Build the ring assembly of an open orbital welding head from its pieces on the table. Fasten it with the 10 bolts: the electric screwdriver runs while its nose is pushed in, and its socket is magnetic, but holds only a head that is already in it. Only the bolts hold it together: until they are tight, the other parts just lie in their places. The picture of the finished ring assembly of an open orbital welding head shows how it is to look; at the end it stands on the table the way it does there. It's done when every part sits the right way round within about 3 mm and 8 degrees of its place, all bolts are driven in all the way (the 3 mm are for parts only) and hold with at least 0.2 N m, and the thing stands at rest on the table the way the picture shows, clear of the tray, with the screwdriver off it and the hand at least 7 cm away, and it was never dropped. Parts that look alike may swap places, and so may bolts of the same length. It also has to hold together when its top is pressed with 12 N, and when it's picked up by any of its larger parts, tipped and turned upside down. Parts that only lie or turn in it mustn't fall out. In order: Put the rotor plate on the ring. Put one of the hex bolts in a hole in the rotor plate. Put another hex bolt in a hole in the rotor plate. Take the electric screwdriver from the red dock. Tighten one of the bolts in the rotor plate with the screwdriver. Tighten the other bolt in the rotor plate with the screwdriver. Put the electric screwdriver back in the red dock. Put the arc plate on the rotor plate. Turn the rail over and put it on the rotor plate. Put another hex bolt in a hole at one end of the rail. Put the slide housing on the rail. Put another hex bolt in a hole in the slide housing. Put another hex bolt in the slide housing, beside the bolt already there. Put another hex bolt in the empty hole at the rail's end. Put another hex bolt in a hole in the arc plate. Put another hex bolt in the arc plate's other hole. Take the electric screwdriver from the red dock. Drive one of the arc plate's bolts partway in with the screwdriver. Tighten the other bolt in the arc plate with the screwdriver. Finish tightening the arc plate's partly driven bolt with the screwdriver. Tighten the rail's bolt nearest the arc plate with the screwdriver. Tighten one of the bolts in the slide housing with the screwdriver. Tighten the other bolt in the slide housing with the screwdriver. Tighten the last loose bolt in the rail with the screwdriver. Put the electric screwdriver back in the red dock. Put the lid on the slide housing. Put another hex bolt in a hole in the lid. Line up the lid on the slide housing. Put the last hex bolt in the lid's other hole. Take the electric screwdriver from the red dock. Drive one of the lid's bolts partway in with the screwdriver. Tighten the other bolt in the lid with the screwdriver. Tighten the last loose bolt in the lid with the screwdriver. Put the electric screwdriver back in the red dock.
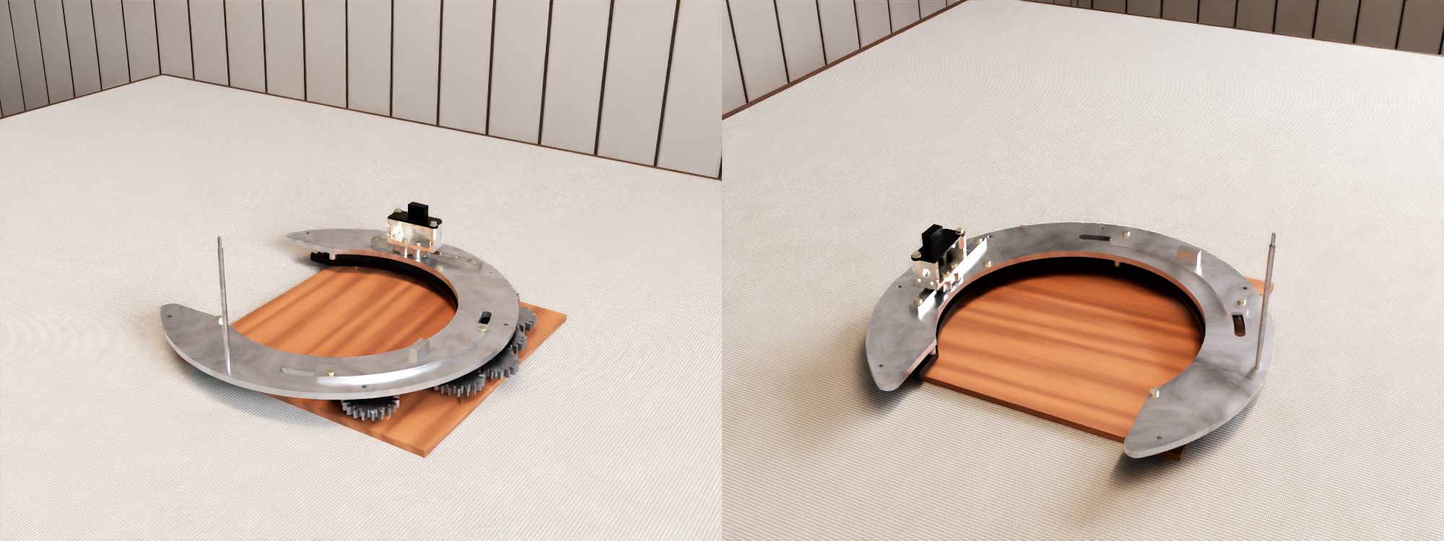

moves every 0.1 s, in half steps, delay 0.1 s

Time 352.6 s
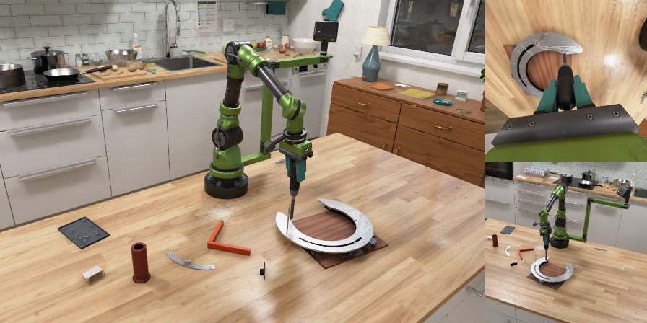C525 R544638524513599510439500579030e497554579

R498504504
hold
hold
hold
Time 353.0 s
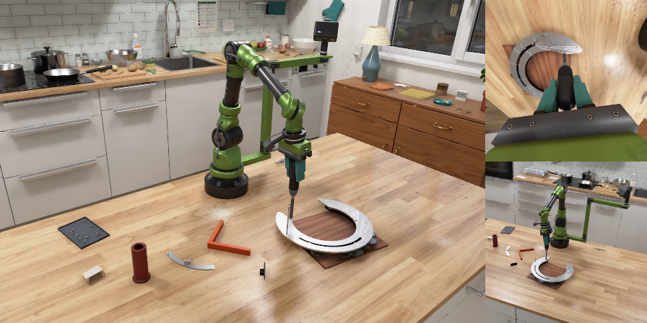C525 R544638525513599510439500579030e496554580

hold
hold
R500506502
R500508502
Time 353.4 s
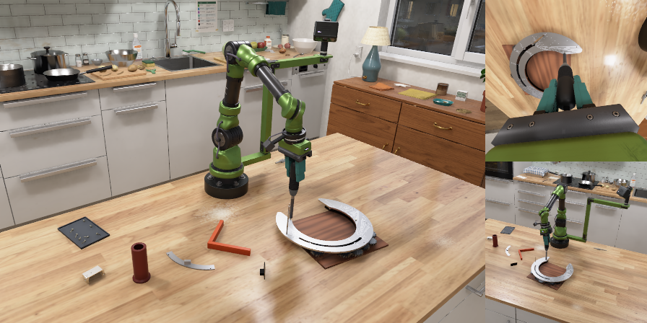C525 R544638525513599510439500579030e496554580

R500510502
hold
R500510502
hold
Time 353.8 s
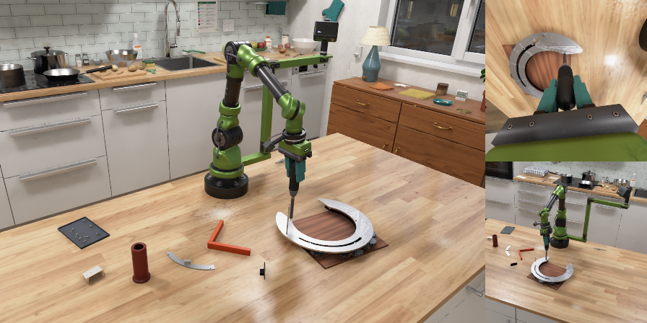C525 R544638525513599509439500579030e496554580

R500510502
R500510500
R500506500
R500506502
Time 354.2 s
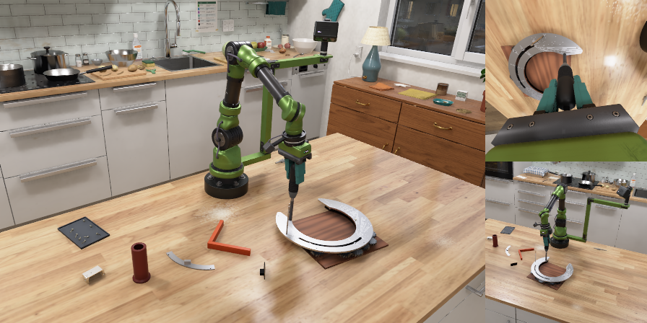C525 R544640524512599509439500579030e497554579

R500508502
R500508502
R502508502
R502510502
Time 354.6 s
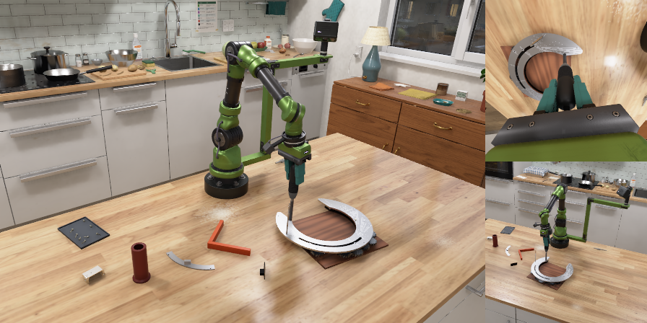C525 R544640524512599509439500579030e497554579

hold
R500510502
hold
R500510502
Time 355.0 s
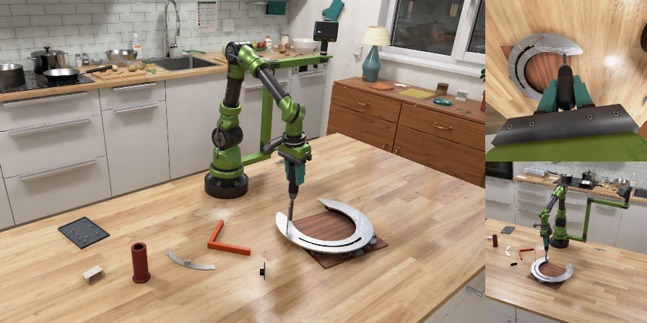C525 R544641524512599509439500579030e497554579

R500512502
hold
hold
hold
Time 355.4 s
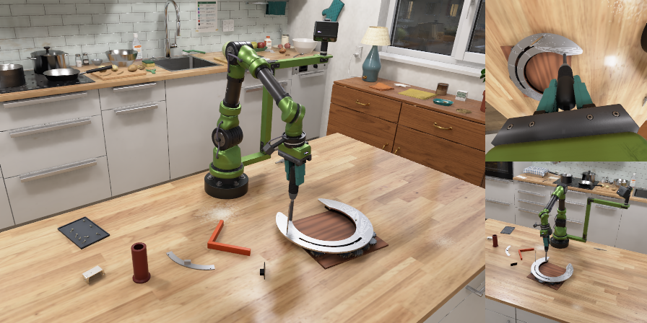C525 R544641524512599509439500579030e497554579

hold
hold
hold
hold
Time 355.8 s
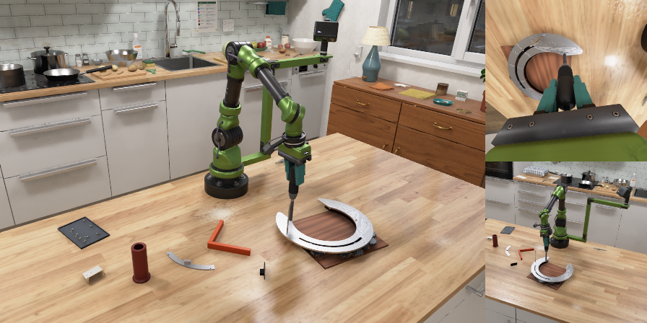C525 R544641524512599509439500579030e497554579

hold
hold
R500510504
hold
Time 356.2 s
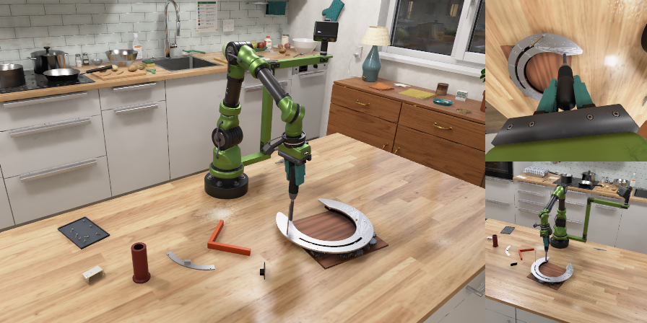C525 R544641524512599509439500579030e497554579

R500512502
R500512502
hold
hold
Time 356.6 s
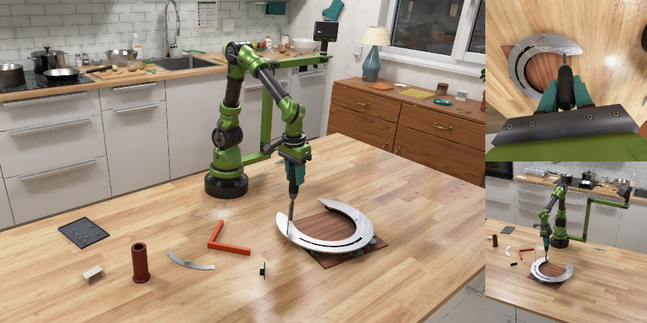C525 R544641524512599509439500579030e497554579

hold
hold
hold
hold
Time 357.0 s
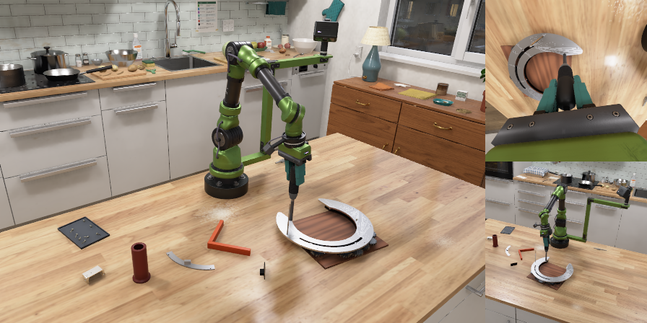C525 R544641524513599509439500579030e497554579

hold
hold
Re497500492
hold
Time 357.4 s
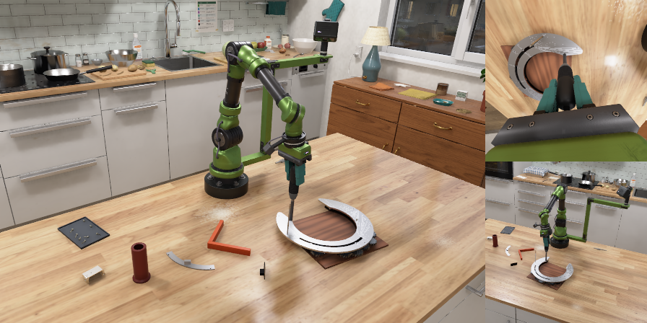C525 R544641524513599509439500579030e497554579

hold
R500506502
R500496498
R500490498
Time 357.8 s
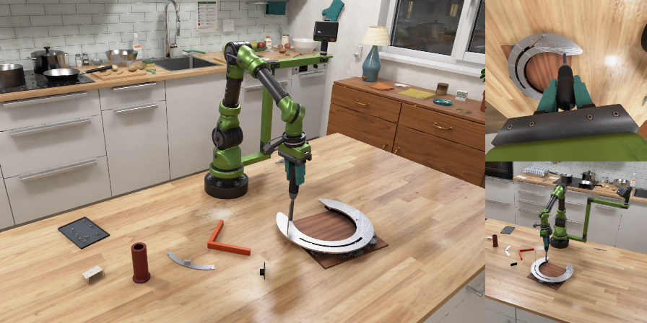C525 R544640524513599509439500579030e496554579

R500494498
R500492500
R500490500
R500490500
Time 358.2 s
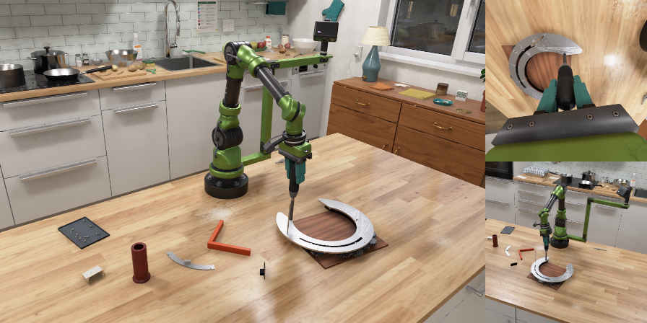C525 R544639524512599510439500579030e496554579

R500492500
R500492500
hold
R500496500
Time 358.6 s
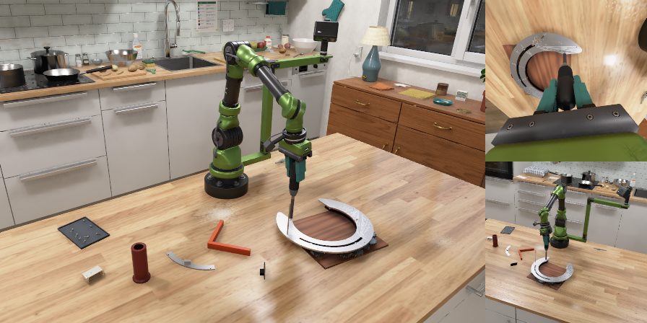C525 R544637524512599510439500579030e496554579

hold
hold
hold
hold
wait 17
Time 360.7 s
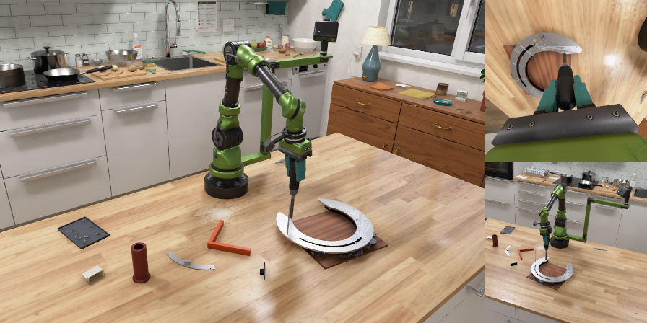C525 R544637524512599510439500579030e496554579

hold
hold
hold
hold
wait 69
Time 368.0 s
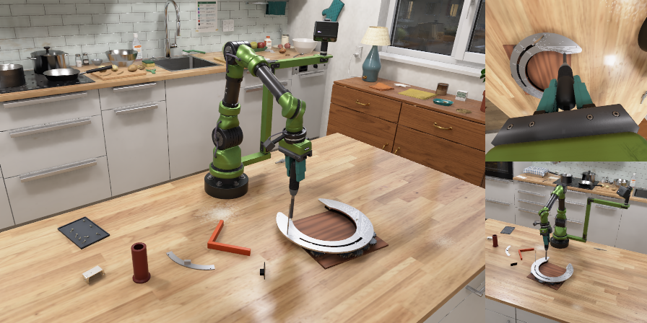C525 R544637524512599510439500579030e496554579

hold
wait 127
R500500500
R500502500
hold
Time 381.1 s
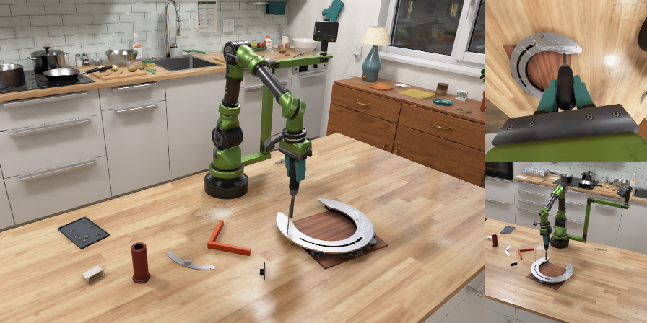C525 R544637524512599510439500579030e496554579

R500500500
hold
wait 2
R500500502
R502500504
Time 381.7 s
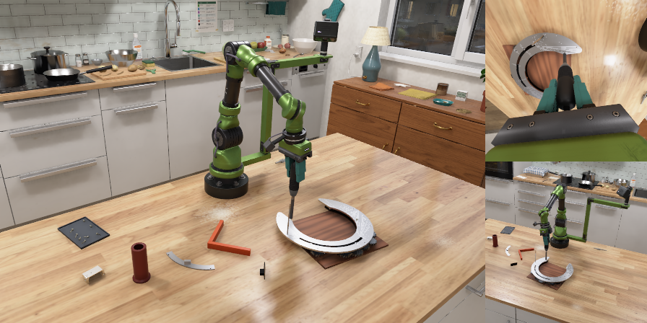C525 R544638524512599510439500579030e496554579

R502498504
R502498504
R500498504
R500498504
